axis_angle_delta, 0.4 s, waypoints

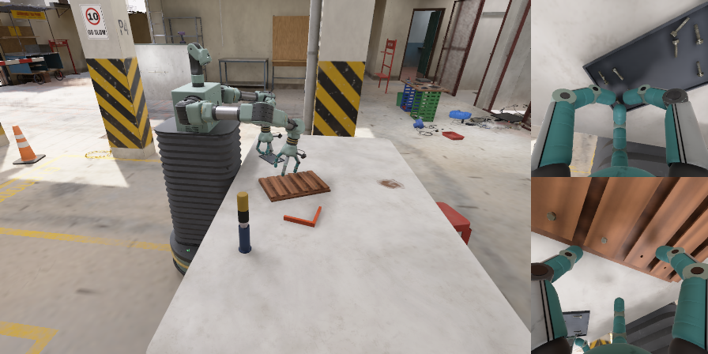R 496 -92 40, -20 -10 -97, -87 -43 22, 109, tips 0 -63 147, 54 31 147, -54 31 147. L 357 163 17, 0 0 -100, 72 -69 0, 12, tips 0 14 133, 12 -7 133, -12 -7 133. Base. Camera 585 -1430 702, -13 88 -47, 99 14 0

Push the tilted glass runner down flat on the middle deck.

right position: 0.1 -0.1 -0.3; gripper: 10.9; thumb: 0.0 0.0 0.0; index: 0.0 0.0 0.0; middle: 0.0 0.0 0.0
left position: 0.0 0.0 0.0; thumb: 0.0 0.0 0.0; index: 0.0 0.0 -0.1; middle: 0.0 0.0 0.0
base: 0.0 0.0 0.0
